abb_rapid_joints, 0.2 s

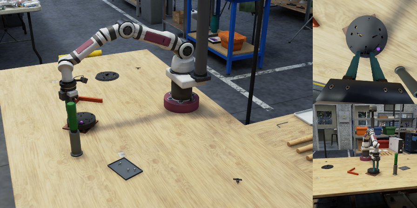R joints -1 60 61 -19 70 -37, 530 9 815, 0 0 -100, -32 95 0, 29. Camera 764 1471 1605, -35 -82 -45, -92 40 -1
MoveAbsJ [-0.9,59.7,61.0,-18.9,69.6,-36.9], vmax, fine, tool0;
g_MoveTo 29.2;

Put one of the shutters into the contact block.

MoveAbsJ [-1.3,60.2,60.4,-19.5,70.2,-36.5], vmax, fine, tool0;
g_MoveTo 0.0;
